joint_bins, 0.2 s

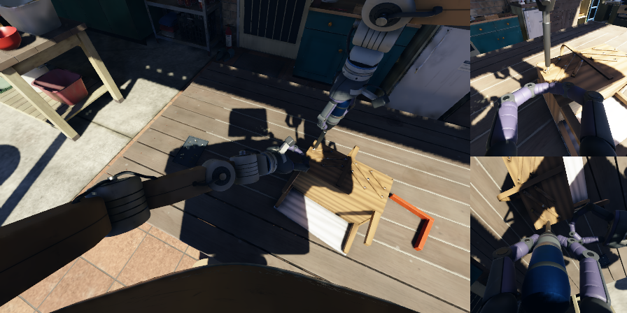R joints 116 17 -130 74 -66 32 25, 478 -263 283, -1 -1 -100, -50 87 0, 23, tips 0 -21 145, 0 18 145. L joints 44 -8 -78 61 -4 -15 133, 450 -213 176, 46 -80 -38, -87 -50 0, 0, tips 0 7 129, 0 -5 130. Torso joints 578. Base. Head 0 55. Camera 91 -2 676, 57 0 -82, 0 -100 0

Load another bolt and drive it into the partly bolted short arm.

128 126 127 125 127 130 126 16 128 128 128 128 128 128 128 128 128 128 128 128 128 0 128 128 128 128 128 128 128 128 128 128 128 128
